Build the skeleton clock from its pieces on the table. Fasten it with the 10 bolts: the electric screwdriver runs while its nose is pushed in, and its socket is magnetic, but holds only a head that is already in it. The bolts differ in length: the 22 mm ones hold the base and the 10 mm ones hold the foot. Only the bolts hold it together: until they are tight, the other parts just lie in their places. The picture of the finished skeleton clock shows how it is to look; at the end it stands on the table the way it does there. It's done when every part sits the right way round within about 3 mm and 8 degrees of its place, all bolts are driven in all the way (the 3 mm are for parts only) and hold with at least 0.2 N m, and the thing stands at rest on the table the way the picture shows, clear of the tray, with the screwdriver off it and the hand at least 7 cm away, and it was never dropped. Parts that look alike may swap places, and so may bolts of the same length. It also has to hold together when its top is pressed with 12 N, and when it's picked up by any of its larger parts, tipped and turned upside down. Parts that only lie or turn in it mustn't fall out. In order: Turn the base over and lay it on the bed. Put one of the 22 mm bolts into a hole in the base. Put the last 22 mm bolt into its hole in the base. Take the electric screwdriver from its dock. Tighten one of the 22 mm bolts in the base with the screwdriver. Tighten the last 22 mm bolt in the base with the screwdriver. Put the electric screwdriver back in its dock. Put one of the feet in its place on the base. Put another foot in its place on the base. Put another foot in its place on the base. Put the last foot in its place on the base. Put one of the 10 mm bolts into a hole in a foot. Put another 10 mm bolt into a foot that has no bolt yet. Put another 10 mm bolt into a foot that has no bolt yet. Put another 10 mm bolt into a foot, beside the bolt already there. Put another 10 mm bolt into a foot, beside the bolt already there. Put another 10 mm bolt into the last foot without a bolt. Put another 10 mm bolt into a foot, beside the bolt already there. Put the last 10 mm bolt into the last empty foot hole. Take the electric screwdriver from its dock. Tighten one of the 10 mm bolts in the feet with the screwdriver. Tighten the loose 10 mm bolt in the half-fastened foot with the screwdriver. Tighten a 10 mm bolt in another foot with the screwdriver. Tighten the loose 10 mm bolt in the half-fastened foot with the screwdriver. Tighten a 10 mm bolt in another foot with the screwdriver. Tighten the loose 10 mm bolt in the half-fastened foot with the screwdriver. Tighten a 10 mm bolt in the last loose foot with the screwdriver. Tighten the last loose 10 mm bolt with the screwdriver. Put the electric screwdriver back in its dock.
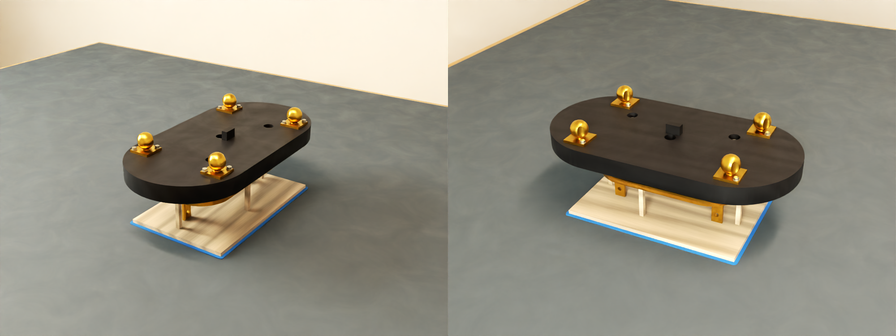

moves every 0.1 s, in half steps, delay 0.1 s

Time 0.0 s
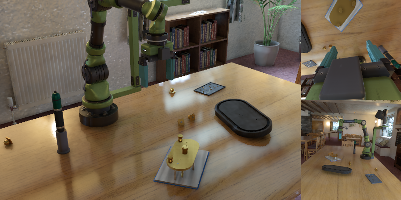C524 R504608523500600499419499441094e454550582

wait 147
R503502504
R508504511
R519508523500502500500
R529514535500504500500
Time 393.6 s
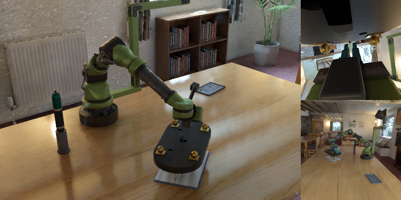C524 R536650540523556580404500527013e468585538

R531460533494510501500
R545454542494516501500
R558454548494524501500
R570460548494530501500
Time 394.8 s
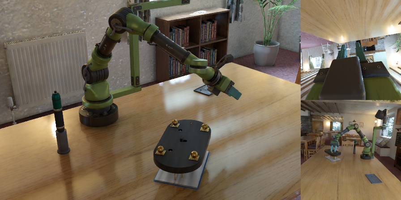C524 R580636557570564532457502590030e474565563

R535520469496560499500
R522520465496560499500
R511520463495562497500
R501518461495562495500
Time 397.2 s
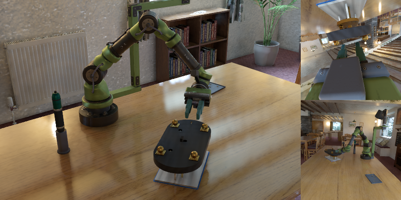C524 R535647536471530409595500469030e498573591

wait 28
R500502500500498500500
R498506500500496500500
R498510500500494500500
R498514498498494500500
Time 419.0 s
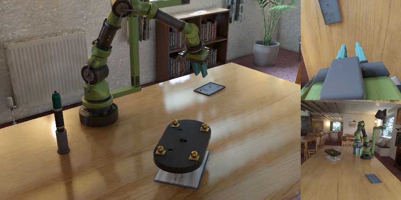C524 R555641626526593527572500430030e472555586

R517542588507492493500
R517548588505492495500
R516554584505492495500
R515558579505492493500
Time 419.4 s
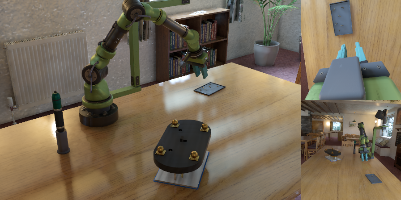C524 R559651647528590533576500435030e484561591

R512560575505494493500
R512560573505494495500
R512556563506494497500
R512550551504496497500
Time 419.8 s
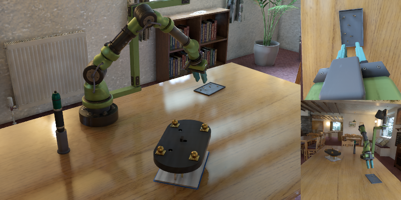C524 R562664664530588538579500439030e494569599

R509538537504498497500
R505524526502498498500
R504512511
hold
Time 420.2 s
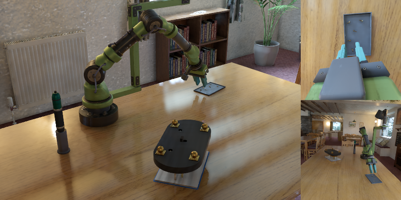C524 R563671671530587540581499441030e500575605

R500502500
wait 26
R500500500500500500481
hold
hold
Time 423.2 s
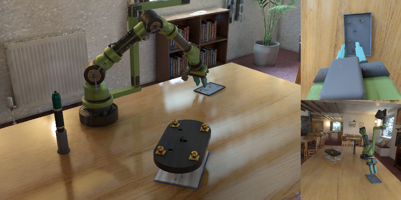C524 R563672671530587540580499441030e500576605

hold
hold
R500502500
R500506500500498500500
R500512498500496500500
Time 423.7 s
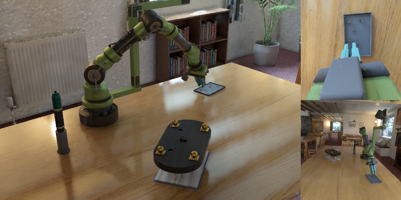C524 R563672671530587540580499441011e500576605

R498516498502494500500
R498518498
R500516498500498500500
R500510500
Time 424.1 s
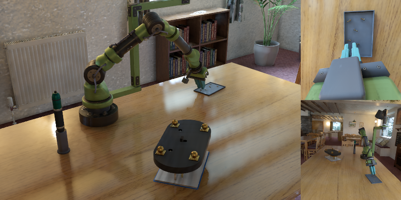C524 R563675671529586542582500443011e502578604

R500506500
hold
hold
R500500500500500500489
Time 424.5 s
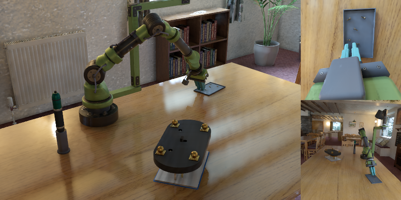C524 R563677671529586542583500444011e503579604

hold
hold
hold
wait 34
R500496500
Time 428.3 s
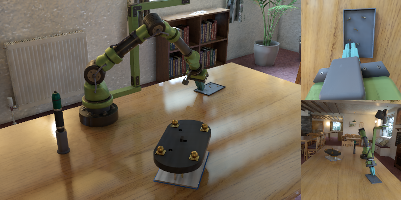C524 R563677671529586542583500444006e503579604

R502492498
R501488494500502502500
R502482487499506504500
R507476474499512506500
